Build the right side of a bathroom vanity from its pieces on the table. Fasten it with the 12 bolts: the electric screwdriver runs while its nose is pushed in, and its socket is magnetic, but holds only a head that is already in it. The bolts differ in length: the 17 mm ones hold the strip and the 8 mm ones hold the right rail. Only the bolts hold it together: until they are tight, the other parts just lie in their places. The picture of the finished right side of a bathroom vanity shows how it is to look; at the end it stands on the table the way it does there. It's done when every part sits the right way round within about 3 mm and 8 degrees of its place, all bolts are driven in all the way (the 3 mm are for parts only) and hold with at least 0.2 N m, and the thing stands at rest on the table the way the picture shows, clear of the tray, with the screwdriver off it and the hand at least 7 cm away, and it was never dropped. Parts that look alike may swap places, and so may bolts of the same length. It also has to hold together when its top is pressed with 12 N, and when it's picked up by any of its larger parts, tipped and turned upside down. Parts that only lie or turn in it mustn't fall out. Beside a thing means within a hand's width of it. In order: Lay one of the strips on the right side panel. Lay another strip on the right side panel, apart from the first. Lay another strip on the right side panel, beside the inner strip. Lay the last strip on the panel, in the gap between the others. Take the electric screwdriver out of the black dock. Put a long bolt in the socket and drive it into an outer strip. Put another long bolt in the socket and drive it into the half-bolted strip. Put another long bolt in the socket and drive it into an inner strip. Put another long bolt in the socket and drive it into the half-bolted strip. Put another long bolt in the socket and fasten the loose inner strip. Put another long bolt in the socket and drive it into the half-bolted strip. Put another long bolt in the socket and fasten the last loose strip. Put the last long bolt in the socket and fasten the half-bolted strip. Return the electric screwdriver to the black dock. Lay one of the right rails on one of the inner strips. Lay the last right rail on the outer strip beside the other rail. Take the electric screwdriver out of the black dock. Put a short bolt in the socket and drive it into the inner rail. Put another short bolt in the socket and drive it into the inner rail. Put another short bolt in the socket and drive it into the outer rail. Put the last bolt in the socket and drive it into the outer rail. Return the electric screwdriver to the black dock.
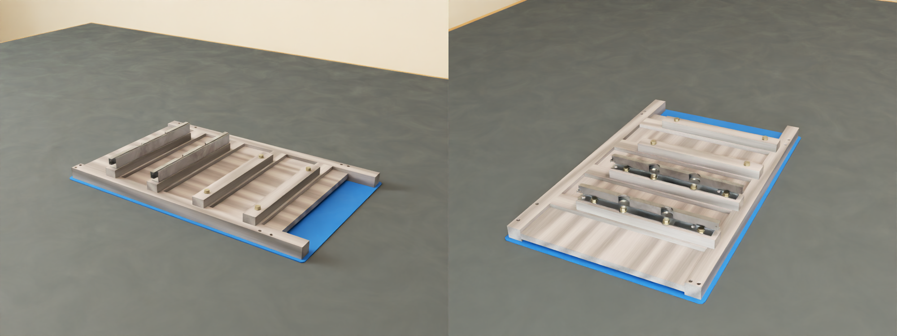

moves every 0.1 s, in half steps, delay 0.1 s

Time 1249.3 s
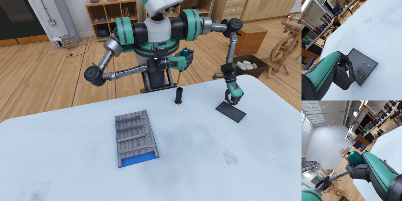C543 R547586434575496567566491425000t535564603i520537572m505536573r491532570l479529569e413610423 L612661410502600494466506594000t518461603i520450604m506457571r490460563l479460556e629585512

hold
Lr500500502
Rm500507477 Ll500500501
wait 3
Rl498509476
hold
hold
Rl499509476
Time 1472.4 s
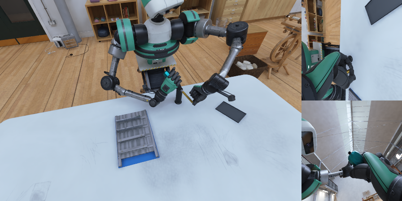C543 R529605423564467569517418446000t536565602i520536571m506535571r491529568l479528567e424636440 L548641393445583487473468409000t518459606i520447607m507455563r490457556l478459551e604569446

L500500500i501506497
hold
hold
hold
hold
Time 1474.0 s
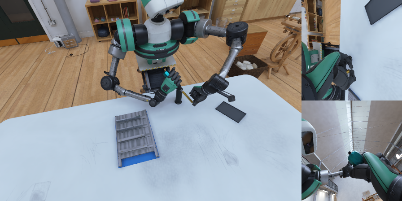C543 R529605423564467569517418446000t536565602i520536571m506535571r491529568l479528567e424636440 L548642393445583487473468409000t518463606i520443608m507455564r490457556l478459551e604569446

Lt500501500i498499500m500500506r500501504l501502506
Lm500500506r500502506l501501504
Ri502506482 Lt500504500i499497500r500501505l500500503
Rt497509495 Lr500502503l500500502
Lm500500502r500500502
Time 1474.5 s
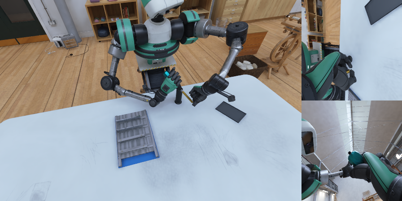C543 R529605423564467569517418446000t536565602i520536571m506535571r491529568l479528567e424636440 L548642393445583487473468409003t517466606i518440608m507456573r490460564l478460558e604569446

hold
L503496500l500500501
L508492500
R493492505m499510484 L517486499
R482484511499500501500 L524484498
R470482505503502506500t498509494i501507482 L524486498
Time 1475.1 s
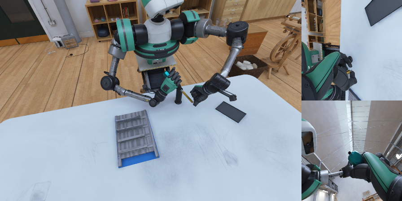C543 R529605423564467569517418446000t536565603i520536571m506535571r491529568l479528567e423636441 L550641393445583487473468409005t517468606i518439608m507456574r490460566l478461559e605569447

R461486492507506510500 L518490498
R451492476513510515500 L515492498
R441496464519514518500 L515492498
R435498456523516522500t498509494m500510484 L518494501
R432500456524516525500 L520494502i500501500
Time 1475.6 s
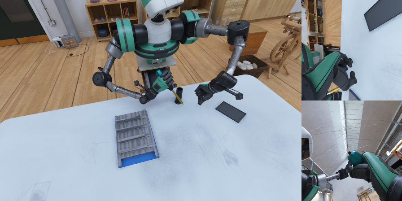C543 R519602421570468563520424438000t536565602i520536571m505535571r491529568l479528567e409630445 L555638392445583487473468409005t517468606i518439608m507456574r490460566l478461559e606568448

R433500457522516523500 L521496503t500499499i500502499
R433500457522516523500 L527498506t500496498i500504498m500500498r500500498l501500499
R433498457525518523500 L533500509t501493497i501506497m500500497r500500497l501500497
R433496457524518525500r499513482 L540500510t501490496i502509496m500500497
R435494456522516523500t497509494 L541498511t501492497m500500497r500500497
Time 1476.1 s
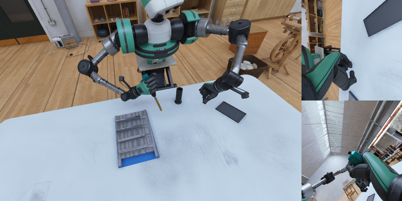C543 R500603407586473542523447418000t536565602i520536570m505535570r491529568l479528567e389611453 L562637393445583487473468409000t518465604i519442606m507456572r490460564l479461558e609568451

R435494456522516523500 L541498511t501493498i501506498m500500497r500500497l500500498
R435494456523516522500 L536500509t500498500i500501500m500500497l501499498
R435494456525516523500l498510481 L530500509t499506503i499496503m499500505r500500504l500500504
R440502458521516522500 L523500508t499504503r500500503l500500502e507494510
R451516465516514518500 L517500505
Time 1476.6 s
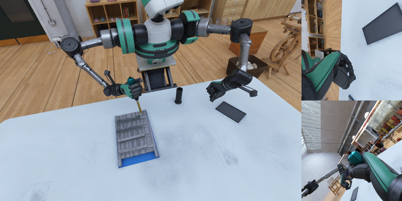C543 R485602396595483526520469407000t536565602i520536570m505535570r491530568l479528567e381576452 L571637395445583487473468409000t518459603i520446605m507456568r490460561l479460555e613569456

R465530479510510512500 L510500504t500501501r500500502l500500501
R481538491r498513482 L504498501
R494532497m500510485l499511481
R499516499501500501500
hold
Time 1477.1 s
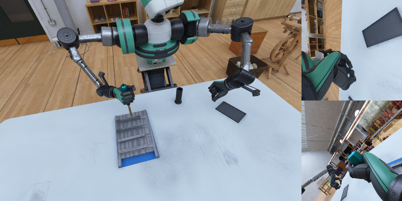C543 R476609390598492516515481403000t536565602i520536570m505535570r491530568l479528566e382568451 L574637396445583487473468409000t518463606i519443608m506456574r490460566l479461559e614568457

hold
hold
hold
hold
Rt498509495
hold
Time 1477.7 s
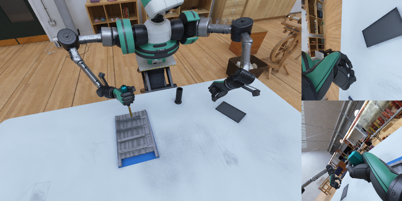C543 R476610389598492516515482403000t536565602i520536570m505535570r491530568l479528566e382569451 L574637396446583487473468409000t518463606i519443608m506456574r490460566l479460559e614568457

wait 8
Ri501507483
hold
hold
Rt498509493
hold
hold
hold
hold
R501500501
R500502503t498508495
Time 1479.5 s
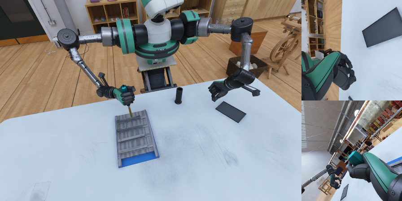C543 R476610389598492516515482403000t536566601i520536570m505535570r491530568l479528566e382569451 L574637396446583487473468409000t518463606i519443608m506456574r490460566l479460559e614568457

R500504503
R501506501
hold
R500502500
R501502499
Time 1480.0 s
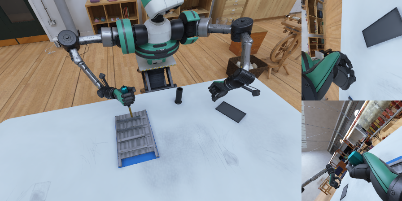C543 R476612390598492516515482403000t536565601i520536570m505535570r491530568l479528566e381570451 L574637396446583487473468409000t518463606i519443608m506456574r490460566l479460559e614568457

R501502499
R500500497m501510485
hold
hold
R500500500
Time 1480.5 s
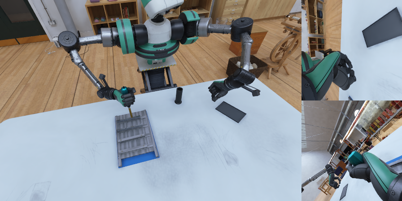C543 R476612389598492516515482403000t536565601i520536570m506535570r491530568l480528566e381572451 L574637396446583487473468409000t518463606i519443608m506456574r490460566l479460559e614568457

R500502500
R500504500m500510485
R500506500
R500508500t497508495
hold
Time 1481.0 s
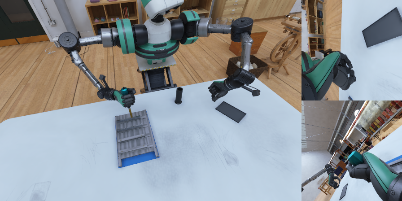C543 R476613389598492516515482403000t536565601i520536570m506535570r491530568l480528566e381573451 L574637396446583487473468409000t518463606i519443608m506456574r490460566l479460559e614568457

R500496500
R500496500m499510485
hold
hold
hold
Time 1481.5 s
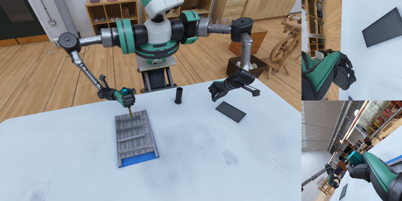C543 R476614389598492516515482403000t536565601i520536570m505535570r491530568l479528567e381573451 L574637396445583487473468409000t518463606i519443608m506456574r490460566l479460559e614568457

hold
hold
Rl498511481
hold
hold
hold
hold
Rm500510484
Rt498508495
hold
hold
hold
Rl499511481
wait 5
Rm501510485
hold
hold
hold
hold
Rm500510485
hold
hold
hold
R501504501
R501508501
R501512501m499510485
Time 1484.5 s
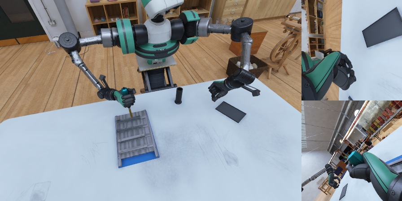C543 R476614389598492516515482403000t536565601i520536570m506535570r491530568l480528566e381574451 L574637396446583487473468409000t518463606i519443608m506456574r490460566l479460559e614568457

hold
R500506500
R503506500
hold
R501506501
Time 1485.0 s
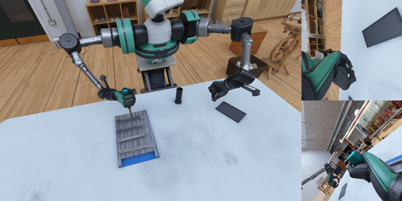C543 R477615389598493517515482403000t536565601i520536570m505535570r491530568l480528566e381575451 L574637396445583487473468409000t518463606i519443608m506456574r490460566l479460559e614568457

hold
R500506500
Rt499508495
hold
hold
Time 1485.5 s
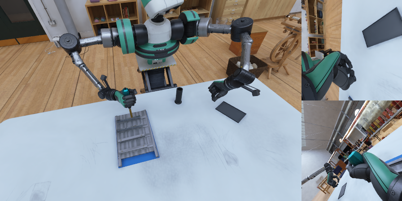C543 R477615389598494517515482403000t536565601i520536570m505535570r491530568l480528566e381575451 L574637396445583487473468409000t518463606i519443608m506456574r490460566l479460559e614568457

R499506501m500510484
R499508501
hold
Rl498511482
R499506499
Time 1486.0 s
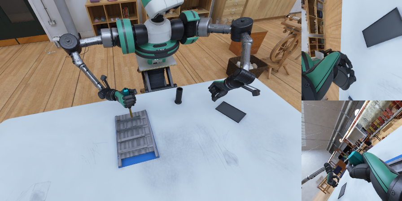C543 R477615389598494517515481403000t537565601i520536570m505535570r491530567l480528566e381575451 L574637396445583487473468409000t518463606i519443608m506456574r490460566l479460559e614568457

R499508499
Rt497509495
hold
R500508500
hold
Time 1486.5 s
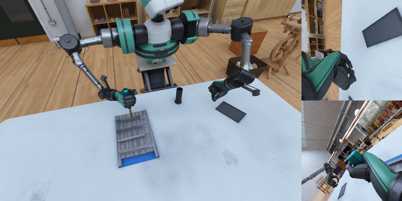C543 R477616389598494516515482403000t536565602i520536570m505535570r491530568l479528567e381576452 L574637396445583487473468409000t518463606i519443608m506456574r490460566l479460559e614568457

Rr498513483
hold
hold
R499508501l499511481
hold
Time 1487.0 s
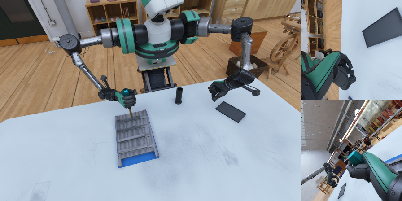C543 R477616389598494516515482403000t536565602i520536570m505535570r491530568l479528567e381576452 L574637396445583487473468409000t518463606i519443608m506456574r490460566l479460559e614568457

hold
hold
hold
hold
hold
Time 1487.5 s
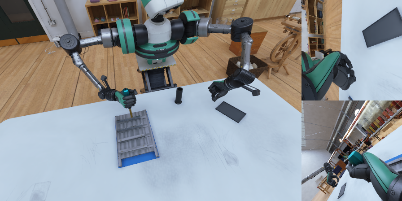C543 R477616389598494517515482403000t536565602i520536570m505535570r491530568l480528567e381576452 L574637396445583487473468409000t518463606i519443608m506456574r490460566l479460559e614568457

hold
Rm500510485l498510481
hold
hold
hold
hold
hold
hold
Ri501506482
Rl499511481
hold
hold
hold
hold
hold
Rr498513482
hold
hold
hold
hold
hold
hold
hold
Rl498510481
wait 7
Rl499511481
hold
hold
hold
hold
hold
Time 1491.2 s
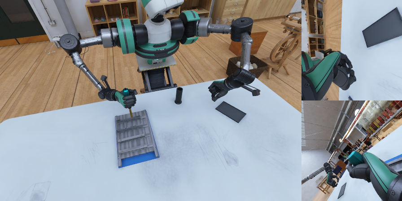C543 R477616389598494516515482403000t536565602i520536570m506535570r491530568l480528567e381576452 L574637396445583487473468409000t518463606i519443608m506456574r490460566l479460559e614568457

hold
hold
Rm499510484
Ri500507483
hold
hold
Rr499513482
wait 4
Ri501506483l498510480
hold
Rm500510485
hold
hold
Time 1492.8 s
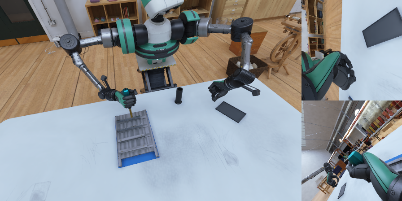C543 R477616389598494516515481403000t536565602i520536570m505535570r491530568l479528566e381576452 L574637396445583487473468409000t518463606i519443608m506456574r490460566l479460559e614568457

hold
Rl499511481
Rr498513483
hold
hold
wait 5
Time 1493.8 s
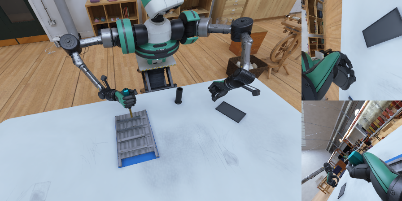C543 R477616389598494516515482403000t536565602i520536570m505535570r491530568l480528566e381576452 L574637396445583487473468409000t518463606i519443608m506456574r490460566l479460559e614568457

hold
hold
hold
hold
hold
Ri501506482
hold
hold
Rr498513482
hold
hold
hold
hold
hold
Rl498510481
hold
hold
hold
hold
Rl499511481
hold
hold
Rm500510484
hold
hold
hold
hold
hold
Rt498509494
hold
hold
hold
hold
hold
hold
hold
hold
Rm500510485
Ri501506483
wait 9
Rl498511481
hold
hold
hold
hold
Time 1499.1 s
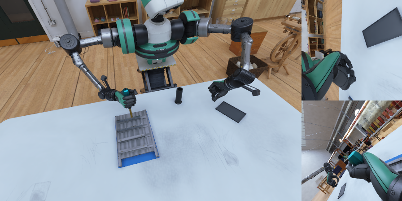C543 R477616389598494516515481403000t536565602i520536570m506535570r491530568l479528566e381576452 L574637396445583487473468409000t518463606i519443608m506456574r490460566l479460559e614568457

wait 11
Rm499510485
Rl499511481
hold
Rt497509495r498513483
hold
hold
hold
hold
hold
hold
hold
hold
Rt498509493m500510484
Rl498511482
hold
hold
hold
hold
hold
Rt497508495
hold
Rr499513482
Rl499511481
hold
hold
hold
hold
hold
Rt498508495
Rr498513482
Rm500510485l498510481
hold
hold
hold
hold
hold
hold
hold
hold
hold
Rl499511481
hold
R497504500
R496498502
R494494500
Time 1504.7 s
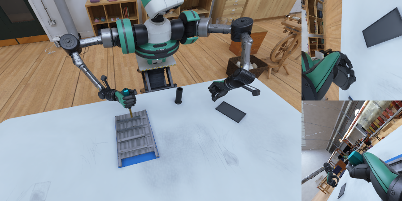C543 R477616389598494516515482403000t536566601i520536570m506535570r491530568l480528567e381576451 L574637396445583487473468409000t518463606i519443608m506456574r490460566l479460559e614568457

R494490500
R497484500
R500474500
R501458501
R501448501
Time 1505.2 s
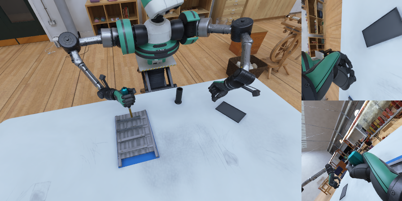C543 R476612389598492516515482403000t536565601i520536570m505535570r491530568l479528567e381572451 L574637396446583487473468409000t518463606i519443608m506456574r490460566l479460559e614568457

R500430500
R500412497
R501404499500500500500l498510481
R508408500500504500500
R525426493501510501500
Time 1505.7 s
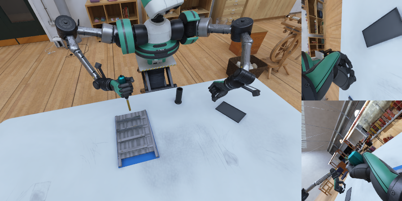C543 R476593388598492516515482403000t536565601i520536570m505535570r491530568l479528567e385552453 L574637396445583487473468409000t518463606i519443608m506456574r490460566l479460559e614568457

R543448486500518503500
R560474479499524501500
R572492482500524500500l499511481
R578502501501514501500
R579506524502500504500
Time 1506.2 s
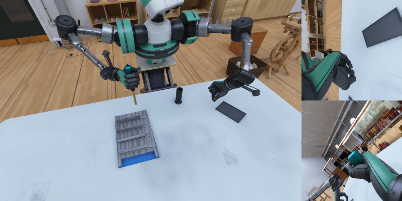C543 R489582384600491501500482402000t536565601i520536570m506535570r491530567l479528566e383557454 L574637396446583487473468409000t518463606i519443608m506456574r490460566l479460559e614568457

R574506544502484504500
R569504558500472503500
R570502565499466501500
R573502568499464501500
R572504570499464501500
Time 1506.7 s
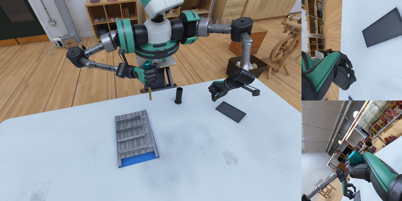C543 R506583394599492513512483402000t536565601i520536570m506535570r491530567l479528566e384597451 L574637396446583487473468409000t518463606i519443608m506456574r490460566l479460559e614568457

R569504570499464501500
R568504571500464503500e561584475
R568502571500464503500e567572469
R571504571499464501500e569554463
R571504571497462503500
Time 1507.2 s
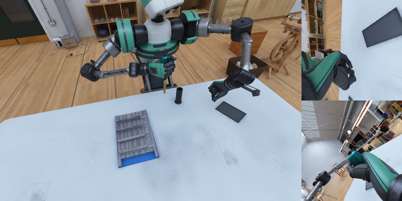C543 R526584415588492546545483412000t536565601i520536570m506535570r491530567l479528566e398619444 L574637396446583487473468409000t518463606i519443608m506456574r490460566l479460559e614568457

R572506570497464503500
R569506567500466503500r498513483
R557504553499474501500
R541504538499482501500
R522502520497490503500
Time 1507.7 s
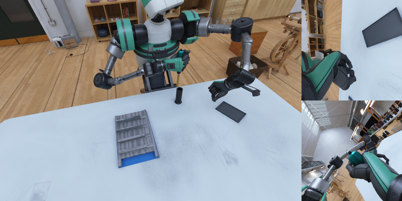C543 R543585432570492570569483429000t536565601i520536570m506535570r491530567l479528566e417629435 L574637396446583487473468409000t518463606i519443608m506456574r490460566l479460559e614568457

R509500508
Rl499510481
hold
hold
hold
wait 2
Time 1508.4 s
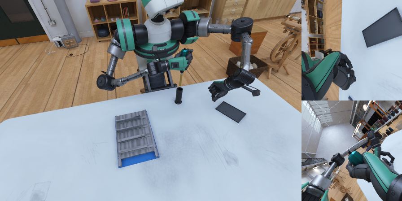C543 R546586435567493574572483432000t536565601i520536570m506535570r491530567l479528566e421630434 L574637396445583487473468409000t518463606i519443608m506456574r490460566l479460559e614568457

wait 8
R499500501
R499508501497500500500
R500520503
R500532503
R500542503497498500500
R500552500
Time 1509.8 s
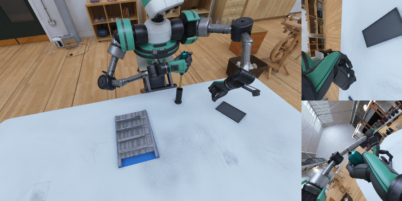C543 R546591435567493574572482433000t536565601i520536570m506535570r491530567l479528566e421632437 L574637396445583487473468409000t518463606i519443608m506456574r490460566l479460559e614568457

R500558500
R499560501
R499560501
R500560503
R502556504e503516532
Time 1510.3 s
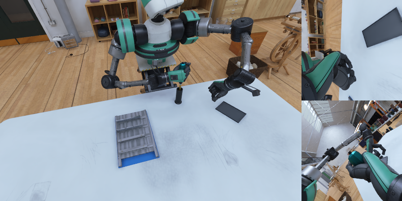C543 R545607435567493574572482433000t536565601i520536570m506535570r491530567l479528566e422639448 L574637396445583487473468409000t518463606i519443608m506456574r490460566l479460559e614568457

R501550501
R500540500
R500522500
R499508501
Rr499513482
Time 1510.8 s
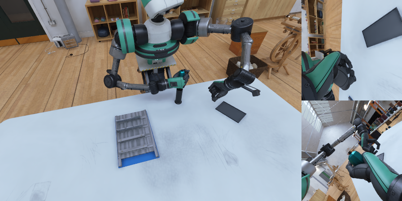C543 R546617435567493574572482433000t536565601i520536570m506535570r491530567l479528566e423642455 L574637396445583487473468409000t518463606i519443608m506456574r490460566l479460559e614568457

hold
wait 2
R500502500m499509485
R500506500
R499508499499502501500
R499508499
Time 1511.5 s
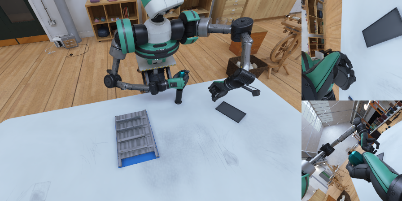C543 R546618435567493574572482433000t536565601i520536570m505535570r491530567l479528566e423643455 L574637396445583487473468409000t518463606i519443608m506456574r490460566l479460559e614568457

R500510500
R500498500
hold
hold
hold
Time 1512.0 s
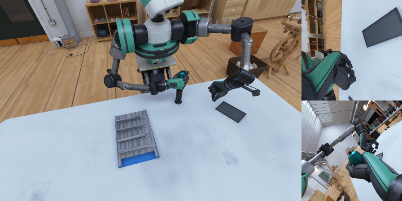C543 R546619435567493574572482433000t536565601i520536570m505535570r491530567l479528566e423643456 L574637396445583487473468409000t518463606i519443608m506456574r490460566l479460559e614568457

Rr498513483
Rm500510485
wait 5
R499500501500500500500t498500500i501503495m500505494r499507492l499507490
Rt499497504i500501502m500504496
Rt497483515i500501525m500502508r499504498l500504494
Rt495459523i501523549m500520539r499509526l500503508
Rt484440518i503554551m499546551r497535549l497521534
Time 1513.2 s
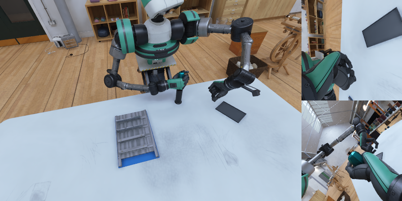C543 R545619435568492573571482432000t535559608i520536577m505536573r490532570l478531568e423643456 L574637396445583487473468409000t518463606i519443608m506456574r490460566l479460559e614568457

Rt483443507i504564530m499565542r497569549l493555539
Rt486463499i499541507m499552518r498566527l494565526
Rt492482496i498519497m499522502l495553501
Rt496492498i498509497m500511499r500516498l501522494
Ri500507498l502509495
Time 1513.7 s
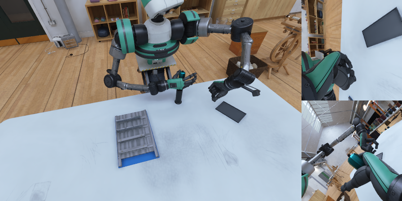C543 R545619435567493573572482433090t518493625i522598627m504599626r487598623l471588609e423643456 L574637396445583487473468409000t518463606i519443608m506456574r490460566l479460559e614568457

Rl501506497
hold
R493500493t500503501i500497501m500497500r500496500l499502499
R481502477
R462504456t500504501m500498500r500499500
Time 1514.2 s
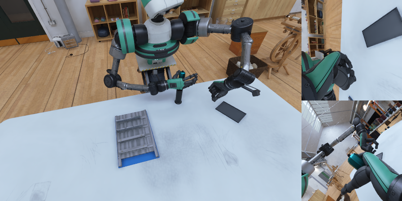C543 R545619435567493574572482433096t515488623i521605624m504605625r487606622l472603603e423643456 L574637396445583487473468409000t518463606i519443608m506456574r490460566l479460559e614568457

R445504438t500499500i500501500m500501500l500501499
R435504429t500497499i500502499m500503500r500503500l500503498
R432504426t500497499
R434492430t500498499i500502499r500502500
R441472437t500499500
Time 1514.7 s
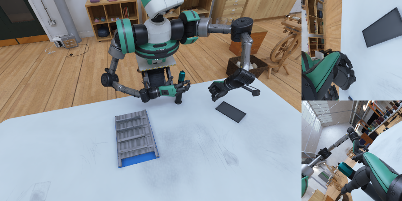C543 R531620419568493573572482432096t515489623i521602625m504606625r487606622l473601604e418640455 L574637396445583487473468409000t518463606i519443608m506456574r490460566l479460559e614568457

R453462448
R466462463e483480474
R481472477
R491486489
hold
